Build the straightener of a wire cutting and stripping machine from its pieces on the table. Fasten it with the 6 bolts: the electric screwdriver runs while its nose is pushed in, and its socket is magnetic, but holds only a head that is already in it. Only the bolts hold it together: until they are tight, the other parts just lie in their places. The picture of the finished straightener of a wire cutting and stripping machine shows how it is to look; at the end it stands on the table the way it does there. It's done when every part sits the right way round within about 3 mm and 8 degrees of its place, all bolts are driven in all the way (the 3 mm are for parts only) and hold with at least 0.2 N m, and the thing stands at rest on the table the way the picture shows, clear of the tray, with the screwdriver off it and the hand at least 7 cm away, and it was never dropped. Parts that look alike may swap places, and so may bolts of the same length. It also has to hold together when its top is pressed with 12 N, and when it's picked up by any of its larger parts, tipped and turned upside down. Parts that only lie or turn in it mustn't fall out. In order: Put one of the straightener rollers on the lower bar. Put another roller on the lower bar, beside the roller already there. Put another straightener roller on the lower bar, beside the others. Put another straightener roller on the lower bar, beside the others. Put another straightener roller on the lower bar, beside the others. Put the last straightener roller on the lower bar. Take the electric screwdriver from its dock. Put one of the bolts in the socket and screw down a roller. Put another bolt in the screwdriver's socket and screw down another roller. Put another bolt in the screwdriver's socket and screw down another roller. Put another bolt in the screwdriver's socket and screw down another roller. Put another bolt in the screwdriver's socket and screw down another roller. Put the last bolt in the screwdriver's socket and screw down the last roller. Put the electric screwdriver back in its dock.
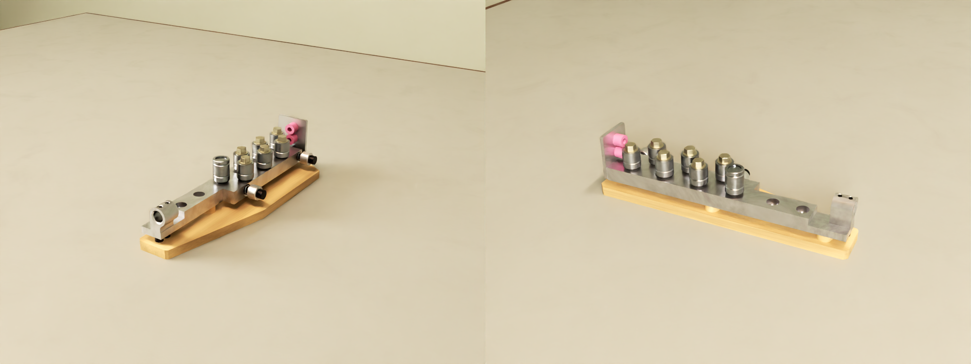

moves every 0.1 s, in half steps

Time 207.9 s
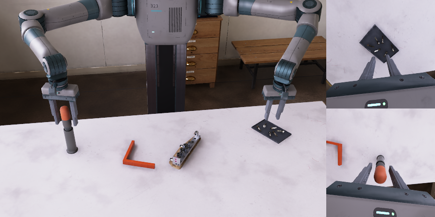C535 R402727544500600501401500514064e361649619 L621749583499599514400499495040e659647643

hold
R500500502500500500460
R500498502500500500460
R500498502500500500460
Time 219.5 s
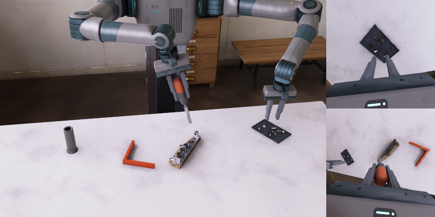C535 R518699549527596502404527496035e422638584 L621749583499599514400499496020e659648643

L488516510492532500500
L484526512488552500500e502506502
L482532511484568502500
L480534509482578503500
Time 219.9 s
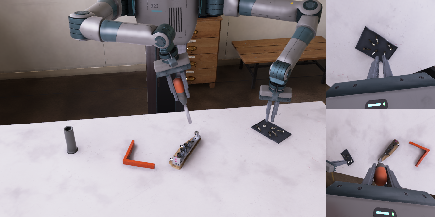C535 R518698549527596502404527496035e422637584 L619753585501600508403499523013e659649644

L480534509484576506500e509530520
L484530508488558506500
L488526506492538504500
L492520502
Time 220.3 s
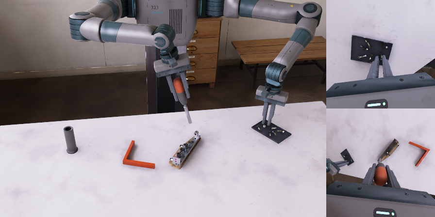C535 R518699549527596502404527496035e422638585 L616758585500600501414499551013e661652647

L494516502496510502500
L498514502
L498510502
L498506502500500500500
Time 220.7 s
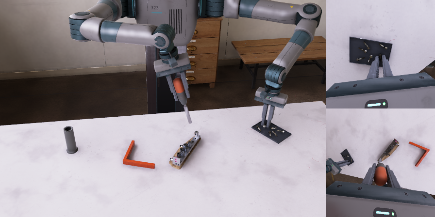C535 R518699549527596502404527496035e422638585 L616760585499600500416500554013e661654647

hold
hold
hold
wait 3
L500502502500500500487
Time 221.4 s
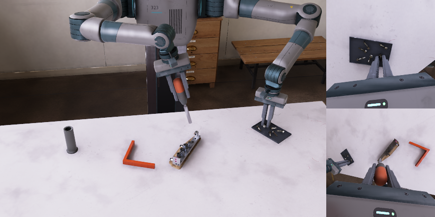C535 R518699549527596502404527496035e423638585 L616760585500600500416500554013e661654647

hold
hold
L498502502
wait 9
L498498502
L496480502500502500500
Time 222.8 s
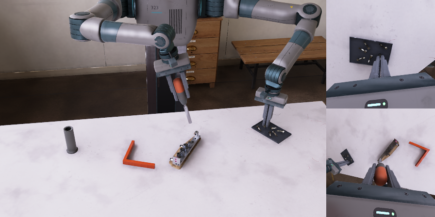C535 R518699549527596502404527496035e422638585 L616760585500600500416500554004e661654647

L492458498500506500500
L472432485494518506500
R498498504 L449418473486530510500
L423422458475540519500
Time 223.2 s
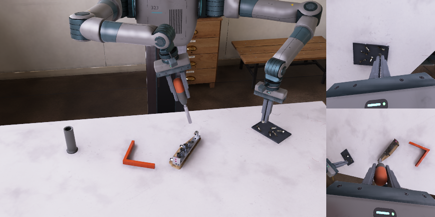C535 R518699549527596502404527496035e422638585 L612751582496600496422500562004e661652648

R498500502 L407436451469542529500
R500502502 L396450445463542539500e506500512
L390462443461542545500
R500500504 L386468443461540549500
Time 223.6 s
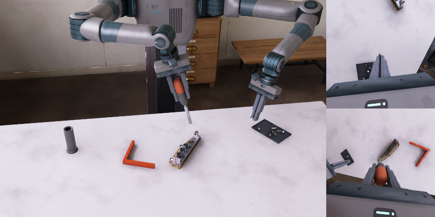C535 R519699549527596502404527496035e423638584 L596744574475595482438499578004e662651650

R498502504 L382474443460540553500
L380478443462538557500
R498500502 L380482443464536559500
R498500502 L380486443468534559500
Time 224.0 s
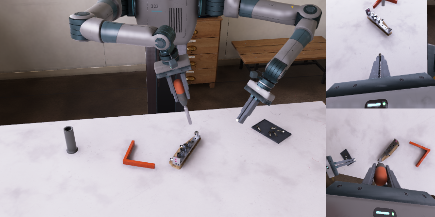C535 R519700549527596502404527496035e423638584 L578741566445579474456499590004e662656649

R498500502 L378490443470534559500
R500500502 L376492444474534561500
L371496446478534561500
R500500502 L367498450482534562500e428636424
